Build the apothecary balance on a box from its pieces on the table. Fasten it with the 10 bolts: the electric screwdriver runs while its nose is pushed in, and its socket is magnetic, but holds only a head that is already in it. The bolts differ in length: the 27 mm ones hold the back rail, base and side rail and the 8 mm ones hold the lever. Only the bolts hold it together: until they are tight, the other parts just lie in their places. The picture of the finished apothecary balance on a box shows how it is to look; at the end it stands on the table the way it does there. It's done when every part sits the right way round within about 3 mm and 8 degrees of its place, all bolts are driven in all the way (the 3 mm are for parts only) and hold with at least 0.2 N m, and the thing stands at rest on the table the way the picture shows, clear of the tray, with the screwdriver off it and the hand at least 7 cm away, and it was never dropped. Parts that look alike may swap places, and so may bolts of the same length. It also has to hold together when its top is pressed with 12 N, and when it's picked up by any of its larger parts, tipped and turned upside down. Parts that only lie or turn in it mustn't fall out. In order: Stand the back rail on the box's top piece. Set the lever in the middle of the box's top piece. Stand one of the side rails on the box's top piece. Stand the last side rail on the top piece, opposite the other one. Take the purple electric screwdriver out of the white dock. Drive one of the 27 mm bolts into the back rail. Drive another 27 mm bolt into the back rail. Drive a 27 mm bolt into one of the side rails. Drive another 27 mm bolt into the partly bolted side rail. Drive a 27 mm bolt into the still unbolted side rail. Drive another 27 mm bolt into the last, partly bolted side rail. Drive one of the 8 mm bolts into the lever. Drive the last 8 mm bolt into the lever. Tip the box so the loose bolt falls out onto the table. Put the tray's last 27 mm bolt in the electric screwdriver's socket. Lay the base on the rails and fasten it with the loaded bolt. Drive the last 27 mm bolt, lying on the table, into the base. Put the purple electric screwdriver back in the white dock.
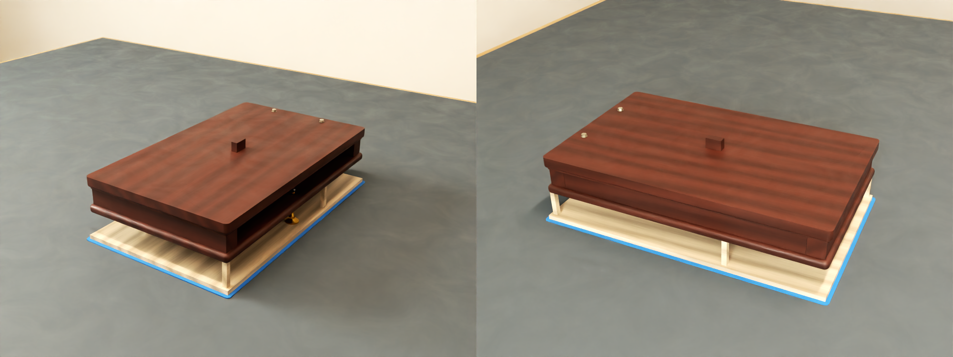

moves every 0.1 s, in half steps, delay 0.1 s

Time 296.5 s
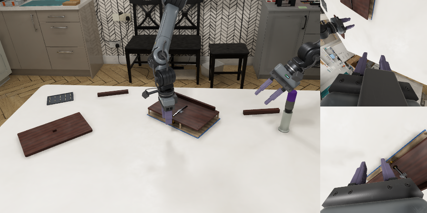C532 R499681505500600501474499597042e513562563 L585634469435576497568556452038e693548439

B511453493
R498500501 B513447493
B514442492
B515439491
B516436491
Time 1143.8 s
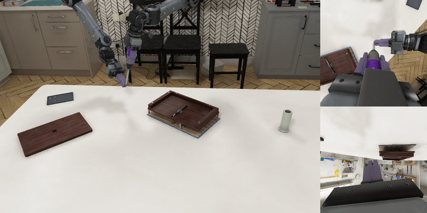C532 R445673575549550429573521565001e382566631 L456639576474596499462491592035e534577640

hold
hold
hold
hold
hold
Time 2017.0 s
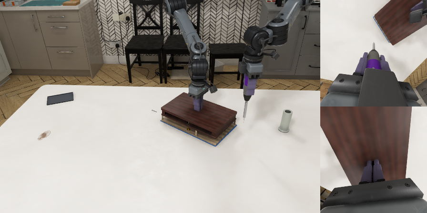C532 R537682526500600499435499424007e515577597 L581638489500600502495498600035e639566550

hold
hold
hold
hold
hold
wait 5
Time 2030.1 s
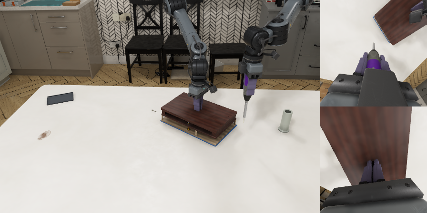C532 R537682526500600499435499424007e515577597 L581638489500600502495498600035e639566550

hold
hold
hold
hold
hold
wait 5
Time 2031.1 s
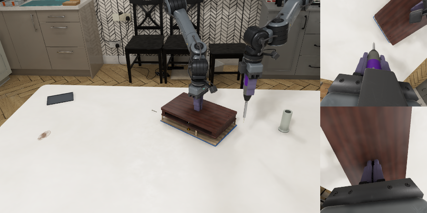C532 R537682526500600499435499424007e515577597 L581638489500600502495498600035e639566550

hold
hold
hold
hold
hold
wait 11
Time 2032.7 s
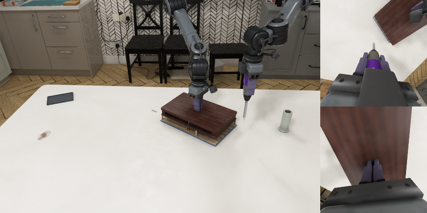C532 R537682526500600499435499424007e515577597 L581638489500600502495498600035e639566550

hold
hold
hold
hold
hold
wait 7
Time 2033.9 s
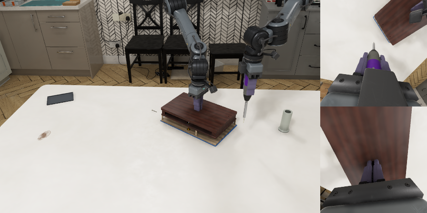C532 R537682526500600499435499424007e515577597 L581638489500600502495498600035e639566550

hold
hold
hold
hold
hold
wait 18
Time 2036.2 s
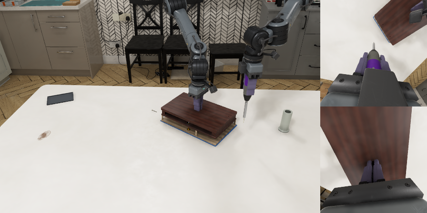C532 R537682526500600499435499424007e515577597 L581638489500600502495498600035e639566550

hold
hold
hold
hold
hold
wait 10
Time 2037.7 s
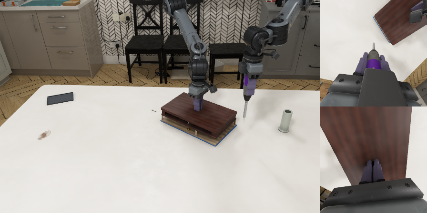C532 R537682526500600499435499424007e515577597 L581638489500600502495498600035e639566550

hold
hold
hold
hold
hold
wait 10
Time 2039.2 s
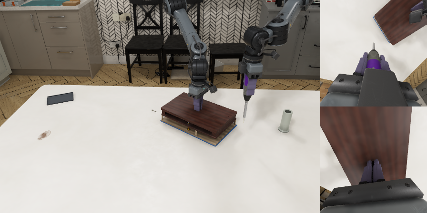C532 R537682526500600499435499424007e515577597 L581638489500600502495498600035e639566550

hold
hold
hold
hold
hold
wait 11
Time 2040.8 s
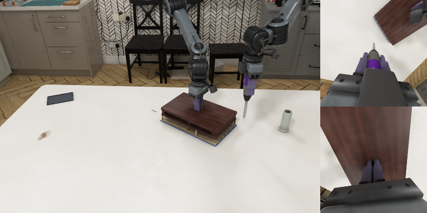C532 R537682526500600499435499424007e515577597 L581638489500600502495498600035e639566550

hold
hold
hold
hold
hold
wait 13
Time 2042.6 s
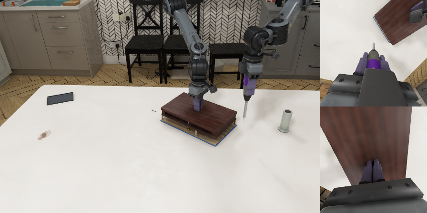C532 R537682526500600499435499424007e515577597 L581638489500600502495498600035e639566550

hold
hold
hold
hold
hold
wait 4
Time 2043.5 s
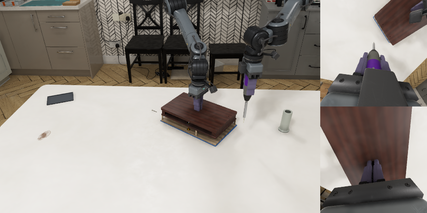C532 R537682526500600499435499424007e515577597 L581638489500600502495498600035e639566550

hold
hold
hold
R500504500500500500519
hold
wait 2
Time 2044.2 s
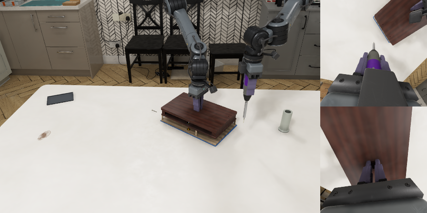C532 R537682526500600499435499424020e515577597 L581638489500600502495498600035e639566550

hold
R503496501
R503488501
R498476501
R496466501500500500503e481498518
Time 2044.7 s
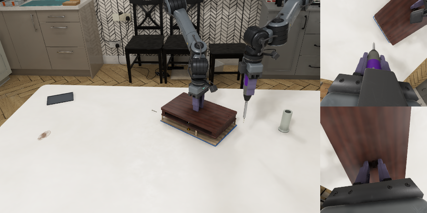C532 R537680526500600499435499424026e515577597 L581638489500600502495498600035e639566551

R487462505 L493498503
R473464513500498500497 L485498506
R454476524 L475498508
R438488535500496500492 L466498511
R430496540500494500500 L460496513
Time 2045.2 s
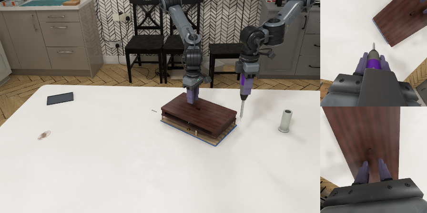C532 R529672530500600499436499423029e509576606 L577638490501600502495498600035e640567548

R426502542500494500490e484484547 L461494511
R423504540500496500500 L461496509
R420502542500496500500 L456498508
R420504542500494500500 L457498510
R419508540500494500497e496488527 L459498511
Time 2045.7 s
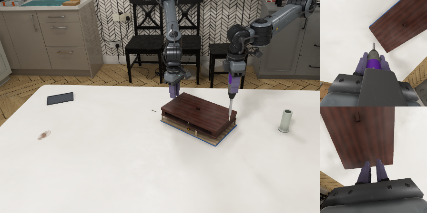C532 R508672542500600499440499420019e507571618 L565638493501600502495498600035e638570541

R421508539500496500507 L468502510
R422504541500496500500 L475506508
R428508541500496500500 L486510503
R433514537500496500500e488496507 L494514500
R445526530500496500500 L500514500
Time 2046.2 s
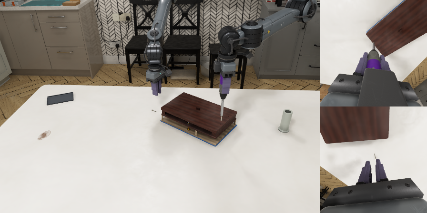C532 R487674553500600499444499417016e507568624 L558640495501600502495498600035e636573534

R459538520501498502503 L500512500
R477550513 L500508500
R490560506500500500495 L499504498
R496558501 L500502500
R500552500 L500502500
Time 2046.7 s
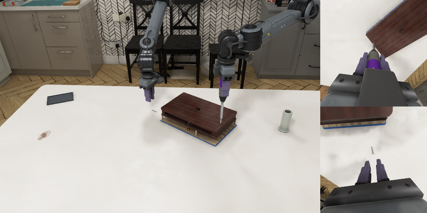C532 R479687558500600499445499416019e502570620 L558643495500600502495498600035e637573531

R500540500500500500505
R500528500 L498500501
R500514500
R500504500
hold
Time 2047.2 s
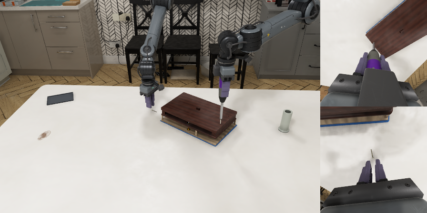C532 R479695558500600499445499416014e501573614 L558643495500600502495498600035e637573530

hold
hold
hold
hold
hold
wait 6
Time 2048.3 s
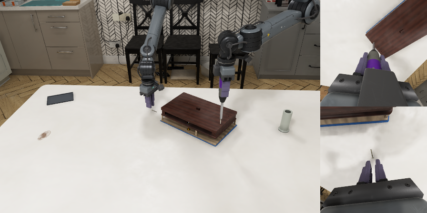C532 R479695558500600499445499416014e501573614 L558643495500600502495498600035e637573530

hold
hold
hold
hold
hold
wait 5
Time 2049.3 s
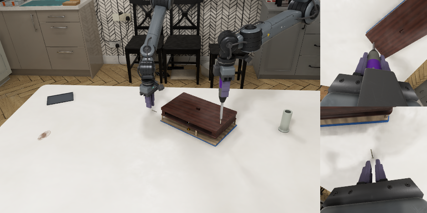C532 R479695558500600499445499416014e501573614 L558643495500600502495498600035e637573530

hold
hold
hold
hold
hold
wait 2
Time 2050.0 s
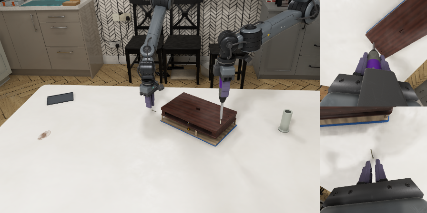C532 R479695558500600499445499416014e501573614 L558643495500600502495498600035e637573530

hold
hold
hold
hold
hold
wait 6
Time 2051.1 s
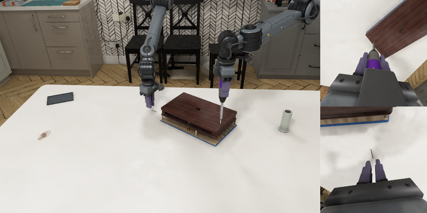C532 R479695558500600499445499416014e501573614 L558643495500600502495498600035e637573530

hold
hold
hold
hold
hold
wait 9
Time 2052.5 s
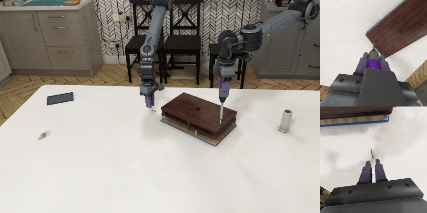C532 R479695558500600499445499416014e501573614 L558643495500600502495498600035e637573530

hold
hold
hold
hold
hold
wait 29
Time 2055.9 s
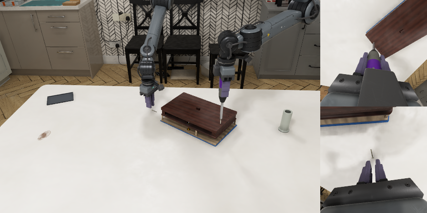C532 R479695558500600499445499416014e501573614 L558643495500600502495498600035e637573530

hold
hold
hold
hold
hold
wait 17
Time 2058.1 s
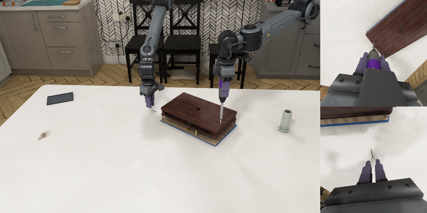C532 R479695558500600499445499416014e501573614 L558643495500600502495498600035e637573530

hold
hold
hold
hold
hold
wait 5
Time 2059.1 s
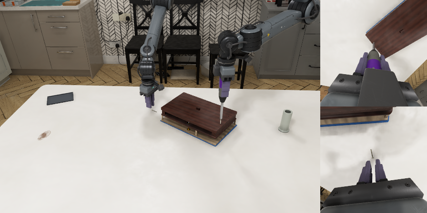C532 R479695558500600499445499416014e501573614 L558643495500600502495498600035e637573530

hold
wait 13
R505502496 L500500500
R512506491 L500502500
R522510485 L500504500
R528512485 L501506502
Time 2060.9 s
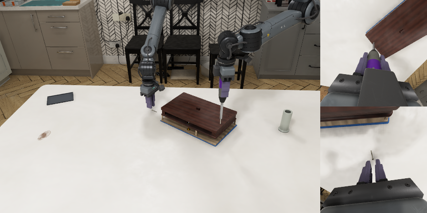C532 R480696557500600499445499416014e501574613 L558644495500600502495498600035e637573530

R523514487 L503504501
R514516492
R505516496
R501514497
R502510499
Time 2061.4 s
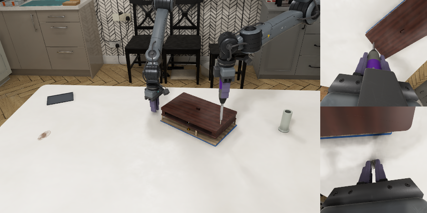C532 R485700554500600499445499416014e502575608 L558645495500600502495498600035e638573529

hold
R500502500
Re492500501
hold
hold
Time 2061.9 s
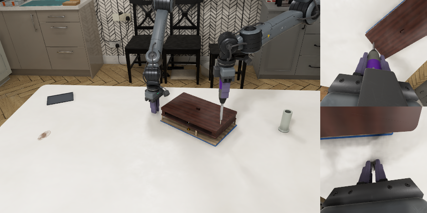C532 R485701554500600499445499416014e501575607 L558645495500600502495498600035e638573529

hold
hold
R500500500
hold
hold
hold
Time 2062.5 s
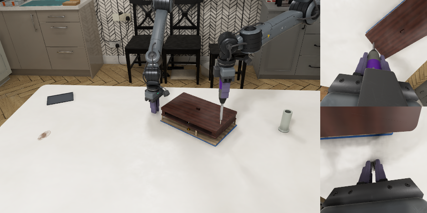C532 R485701554500600499445499416014e501575607 L558645495500600502495498600035e638573529

hold
hold
hold
hold
hold
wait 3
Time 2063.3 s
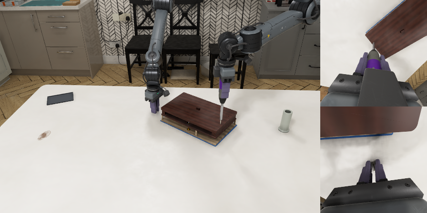C532 R485701554500600499445499416014e501575607 L558645495500600502495498600035e638573529

hold
hold
hold
hold
hold
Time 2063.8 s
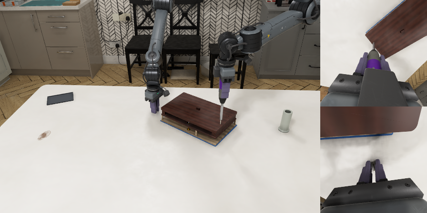C532 R485701554500600499445499416014e501575607 L558645495500600502495498600035e638573529

hold
hold
hold
hold
hold
hold
